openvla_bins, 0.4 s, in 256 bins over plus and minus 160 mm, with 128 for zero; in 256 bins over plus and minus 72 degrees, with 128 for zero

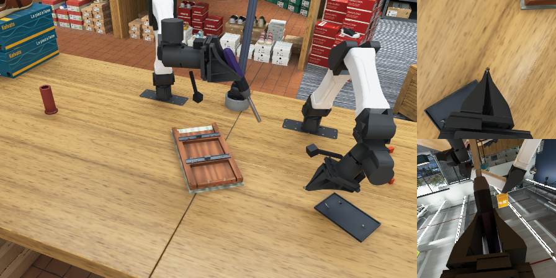R 76 -167 927, 98 9 -17, 19 -58 79, 27. L 276 131 958, -48 70 53, 3 -59 81, 1. Camera 725, 3 -81 -59

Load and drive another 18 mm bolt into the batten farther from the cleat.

128 128 128 128 128 128 57 79 81 148 130 114 158 0
